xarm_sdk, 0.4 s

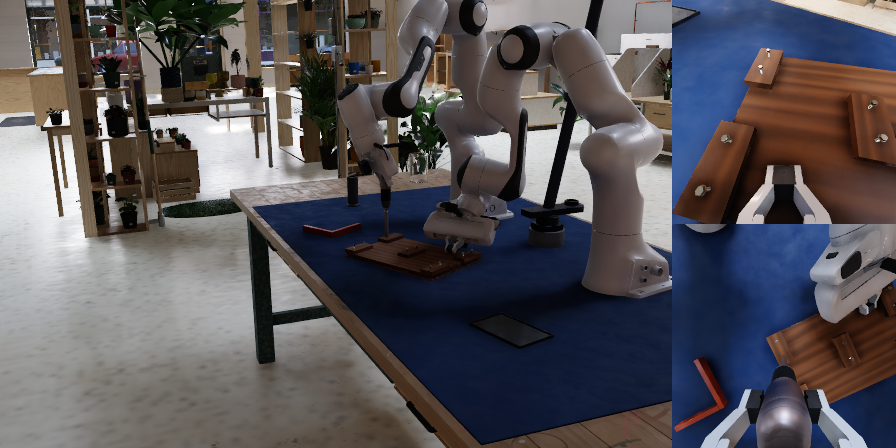R 429 -171 198, -38 0 -93, 0 100 0, 34. L 314 14 30, 65 49 -58, 60 -80 0, 0. Camera 1181 1678 610, -30 -92 -26, -95 32 -3
right.set_servo_cartesian([429.4, -171.0, 197.5, -179.8, -22.3, -179.9])
right.set_gripper_position(362)
left.set_servo_cartesian([313.7, 13.7, 30.0, 179.7, -54.4, 37.3])
left.set_gripper_position(0)

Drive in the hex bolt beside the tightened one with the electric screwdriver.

right.set_servo_cartesian([428.3, -171.0, 194.6, -180.0, -22.0, -179.9])
right.set_gripper_position(0)
left.set_servo_cartesian([313.5, 15.1, 26.0, 179.9, -54.3, 37.1])
left.set_gripper_position(2)
